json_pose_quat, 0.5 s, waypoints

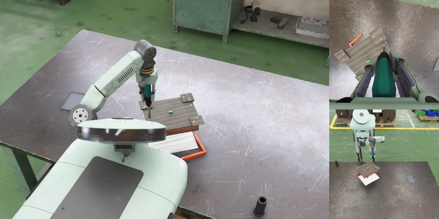R 656 165 337, 0 0 -100, -13 99 0, 27. Base. Camera -468 -399 1448, 67 29 -69, 39 -92 -1
{"arm": {"position": [0.656, 0.165, 0.337], "rotation": [0.000, 0.066, -0.998, 0.002], "gripper": 0.027}, "base": [0.000, 0.000, 0.000]}

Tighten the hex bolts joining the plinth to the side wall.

{"arm": {"position": [0.649, 0.163, 0.330], "rotation": [0.006, 0.116, -0.993, 0.003], "gripper": 0.000}}
